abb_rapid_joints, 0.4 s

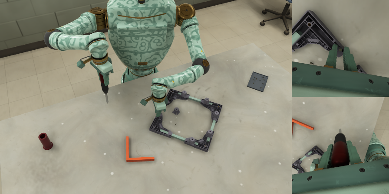R joints 114 39 -78 96 152 -137 -17, 521 -199 282, 0 0 -100, -80 -60 0, 32. L joints 74 15 -67 84 104 -124 -155, 536 56 35, 0 0 -100, -99 -17 0, 16. Torso joints 229. Base. Camera 1340 -66 1086, -66 5 -75, 7 100 0
T_ROB_R: MoveAbsJ [113.6,39.4,-78.3,95.6,152.4,-136.9,-16.6], vmax, fine, tool0;
T_ROB_R: g_MoveTo 31.6;
T_ROB_L: MoveAbsJ [73.9,14.8,-67.2,84.4,103.7,-124.4,-155.5], vmax, fine, tool0;
T_ROB_L: g_MoveTo 16.0;
Set_torso [228.8];
Set_base [0.0,0.0,0.0];

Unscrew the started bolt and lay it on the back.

T_ROB_R: MoveAbsJ [113.7,39.4,-78.4,95.6,152.5,-136.9,-16.5], vmax, fine, tool0;
T_ROB_R: g_MoveTo 0.0;
T_ROB_L: MoveAbsJ [73.8,14.8,-67.2,84.4,103.7,-124.3,-155.5], vmax, fine, tool0;
T_ROB_L: g_MoveTo 10.0;
